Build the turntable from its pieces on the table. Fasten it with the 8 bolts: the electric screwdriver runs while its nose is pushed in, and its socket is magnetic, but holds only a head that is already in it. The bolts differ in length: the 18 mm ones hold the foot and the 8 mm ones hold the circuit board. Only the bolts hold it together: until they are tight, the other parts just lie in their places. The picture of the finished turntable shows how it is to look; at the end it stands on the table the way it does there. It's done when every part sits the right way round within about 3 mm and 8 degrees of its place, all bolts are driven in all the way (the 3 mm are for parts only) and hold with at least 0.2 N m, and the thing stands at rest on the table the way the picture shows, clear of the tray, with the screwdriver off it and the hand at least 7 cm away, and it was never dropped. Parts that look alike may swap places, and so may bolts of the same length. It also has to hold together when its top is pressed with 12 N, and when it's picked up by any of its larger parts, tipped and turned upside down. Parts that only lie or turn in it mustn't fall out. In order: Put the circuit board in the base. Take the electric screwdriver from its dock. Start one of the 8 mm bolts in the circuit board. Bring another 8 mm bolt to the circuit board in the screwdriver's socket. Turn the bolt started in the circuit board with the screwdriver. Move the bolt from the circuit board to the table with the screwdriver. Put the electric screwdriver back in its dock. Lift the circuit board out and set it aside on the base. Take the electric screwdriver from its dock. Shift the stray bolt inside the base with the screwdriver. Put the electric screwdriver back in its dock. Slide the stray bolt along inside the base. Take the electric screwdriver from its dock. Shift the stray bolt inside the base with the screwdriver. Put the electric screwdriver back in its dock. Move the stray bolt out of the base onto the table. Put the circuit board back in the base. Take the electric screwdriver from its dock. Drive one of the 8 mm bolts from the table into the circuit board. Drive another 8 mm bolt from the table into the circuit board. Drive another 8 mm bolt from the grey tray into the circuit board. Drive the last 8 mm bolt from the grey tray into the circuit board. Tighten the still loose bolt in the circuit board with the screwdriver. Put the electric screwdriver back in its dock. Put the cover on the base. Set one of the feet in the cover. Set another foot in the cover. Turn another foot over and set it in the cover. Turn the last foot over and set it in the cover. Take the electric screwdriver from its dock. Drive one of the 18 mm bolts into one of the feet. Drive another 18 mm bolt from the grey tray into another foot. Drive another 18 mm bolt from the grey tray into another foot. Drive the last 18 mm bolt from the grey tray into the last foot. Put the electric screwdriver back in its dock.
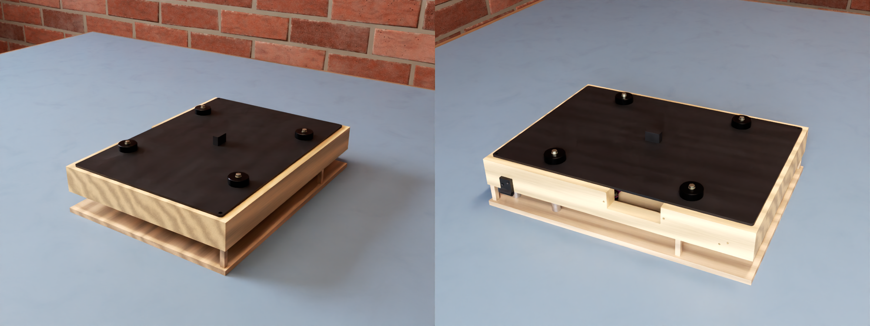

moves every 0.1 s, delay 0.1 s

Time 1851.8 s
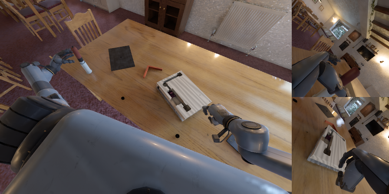C562 R584630289519598509482494598001t517534607i525559609m506544575r487540567e623528206 L369617392587508549549499413096t516513622i529394623m506393625r482393621e404595288 E521562

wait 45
L501500501
L505500502
L510501505
L516502508
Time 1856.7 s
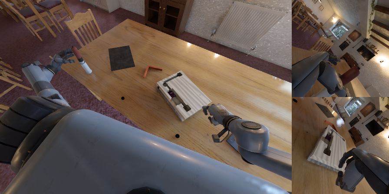C562 R584630289519598509482494598001t517534607i525559609m506544575r487540567e623528206 L372617393587508549549499413096t516513622i529394623m506393625r482393621e405597288 E521562

L522502512
L526500515
L527500515
L525501513
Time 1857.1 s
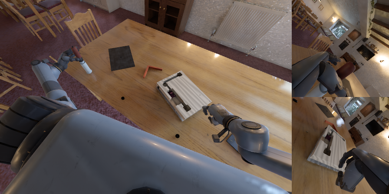C562 R584630289519598509482494598001t517534607i525559609m506544575r487540567e623528206 L382618399587508549549499413096t516513622i529394623m506393625r482393621e411601288 E521562

L520501511e508506498
L516501508
L513501505
L509500504
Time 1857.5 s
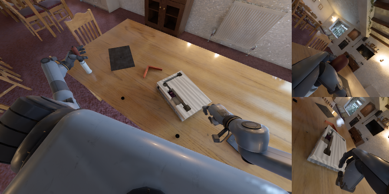C562 R584630289519598509482494598001t517534607i525559609m506544575r487540567e623528206 L390618403587508549549499413096t516513622i529394623m506393625r482393621e414604288 E521562

L505500502500499500500
L502500501
hold
hold
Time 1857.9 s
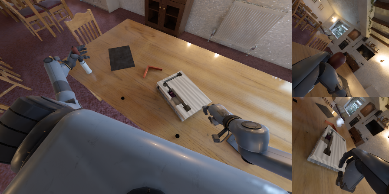C562 R584630289519598509482494598001t517534607i525559609m506544575r487540567e623528206 L391618403586508550550499414096t516513622i529394623m506393625r482393621e415605287 E521562

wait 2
Lt501497501i499506502m500501500
Lt507483504i497534501m500521499r501508501
Lt514454501i495563479m500554481r504541496
Lt518434486i496557448m500562455r505565470
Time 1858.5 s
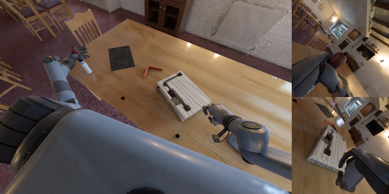C562 R584630289519598509482494598001t517534607i525559609m506544575r487540567e623528206 L391618403586508550550499414076t521504624i527417627m506407625r483399622e415605287 E521562

Lt512446482i499527442m500541444r504557446
Lt507471483i501501466r501528448
Lt501484487i501496488m500502486
Lt501490491i501497491m500500491r500500488
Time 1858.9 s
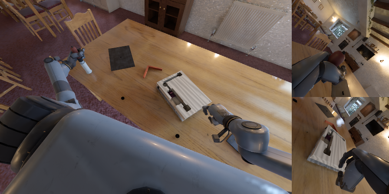C562 R584630289519598509482494598001t517534607i525559609m506544575r487540567e623528206 L391618403586507550550499414000t537444608i524461575m506461575r487465573e415605287 E521562

Lt501491492i501497490m500499490r500499488
R499499500 L497500498t501496496i501496489m500499489r500498487
Lt500493494i501496488m500498488r499497486
L496500498t499492495i501495488m500498488r499496485
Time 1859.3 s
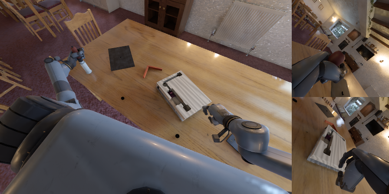C562 R584630289519598509482494598001t517534607i525559609m506544575r487540567e623528206 L392618403586506550550499413000t538441603i524462573m506462574r488466571e415605287 E521562

Lt499491495i501494487m500497487r499495485
Li501493487m500496487r499494484
Lt498493496i501492486m500495486
Lt498492496i501493486m500495486r499493483
Lm500494485
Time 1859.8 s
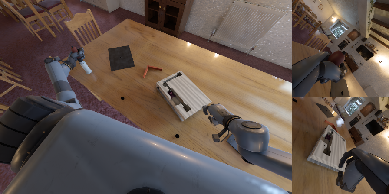C562 R583630289519598509482494598001t517534607i525559609m506544575r487540567e623528206 L392618403587506550550499413000t538439603i524462573m506463573r488467568e415605287 E521562

Lt498491495
Li501493485m500494485r499492483
L496500498t498490494m500494484
hold
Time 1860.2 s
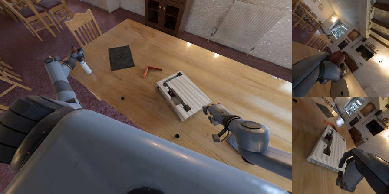C562 R583630289519598509482494598001t517534607i525559609m506544575r487540567e623528206 L392618403587506550550499413000t538439603i524462572m506463572r488468567e415605287 E521562

Lt497489493i501493485m500494484r499492483
Lm500494484
Lt497488493i501493484m500494483r499492483
Li501494484r499492483
hold
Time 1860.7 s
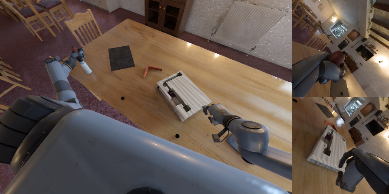C562 R584630289519598509482494598001t517534607i525559609m506544575r487540567e623528206 L392618403587505550550499413000t538439604i524462572m506464571r488468567e415605288 E521562

Lt499495497r499492483
Lt499496498i501494483
Lt499497498m500494483r499492483
Lt499497498
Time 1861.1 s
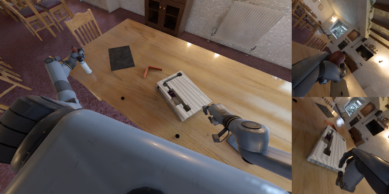C562 R584630289519598509482494598001t517534607i525559609m506544575r487540567e623528206 L392618403587505550550499413000t538441605i524463571m506464571r488469566e415605288 E521562

Lt499497498
hold
hold
hold
